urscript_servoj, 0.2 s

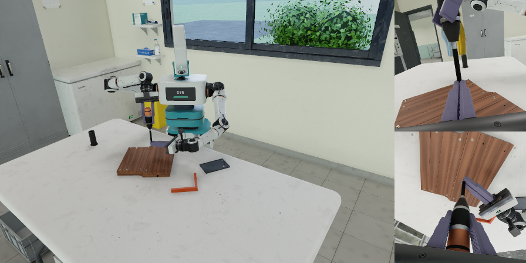R joints 114 36 -85 104 -93 85 -126, 532 -108 249, 52 13 -84, -25 97 -1, 36. L joints 60 10 -52 50 -50 76 -86, 525 -103 109, -26 -96 -11, -96 26 0, 1. Torso joints 216. Base. Camera 1914 384 875, -89 -14 -44, -14 99 -4
servoj([1.9963, 0.6367, -1.4848, 1.8182, -1.6211, 1.4849, -2.1909]) # right
rq_move(183) # right
servoj([1.0528, 0.1719, -0.9162, 0.8769, -0.8651, 1.3272, -1.4979]) # left
rq_move(253) # left
set_torso([0.216])
set_base([0.000, 0.000, 0.0000])

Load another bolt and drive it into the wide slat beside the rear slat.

servoj([1.9944, 0.6387, -1.4848, 1.8205, -1.6213, 1.4812, -2.1886]) # right
rq_move(255) # right
servoj([1.0538, 0.1729, -0.9167, 0.8789, -0.8638, 1.3263, -1.4963]) # left
rq_move(227) # left
set_base([0.000, 0.000, -0.0002])
